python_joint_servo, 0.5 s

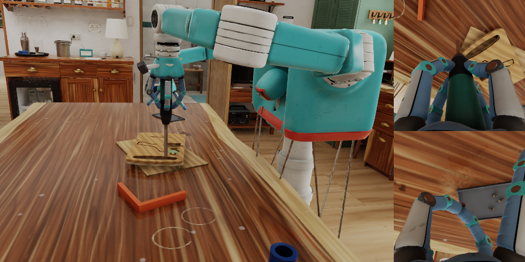R joints 48 79 -52 100 -95 81 -37, 439 -442 832, 0 0 -100, -37 -93 0, 0, tips 0 -6 111, 91 0 113, 0 6 111, -89 0 115. L joints 89 49 -67 101 -82 93 73, 455 140 979, 0 -5 -100, 100 3 0, 20, tips 0 17 122, 17 0 122, 0 -16 122, -18 0 122. Torso joints 393. Base. Camera 477 953 1166, -12 -95 -30, -99 12 5
right.servo_j([0.830, 1.378, -0.909, 1.738, -1.656, 1.417, -0.654])
right.gripper.move(0.000)
right.move_thumb(0.000, -0.006, 0.111)
right.move_index(0.091, 0.000, 0.113)
right.move_middle(0.000, 0.006, 0.111)
right.move_ring(-0.089, 0.000, 0.115)
left.servo_j([1.547, 0.857, -1.165, 1.763, -1.438, 1.616, 1.265])
left.gripper.move(0.020)
left.move_thumb(0.000, 0.017, 0.122)
left.move_index(0.017, 0.000, 0.122)
left.move_middle(0.000, -0.016, 0.122)
left.move_ring(-0.018, 0.000, 0.122)
torso.move(0.393)
base.move(0.000, 0.000, 0.000)

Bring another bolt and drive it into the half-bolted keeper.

right.servo_j([0.909, 1.232, -0.935, 1.818, -1.727, 1.498, -0.278])
right.move_thumb(0.000, -0.005, 0.110)
right.move_index(0.093, 0.000, 0.112)
right.move_middle(0.000, 0.005, 0.110)
right.move_ring(-0.092, 0.000, 0.112)
left.servo_j([1.526, 0.926, -1.154, 1.767, -1.430, 1.625, 1.199])
left.gripper.move(0.006)
left.move_thumb(0.002, -0.007, 0.107)
left.move_index(-0.018, -0.007, 0.095)
left.move_middle(0.008, 0.020, 0.093)
left.move_ring(0.017, -0.003, 0.092)
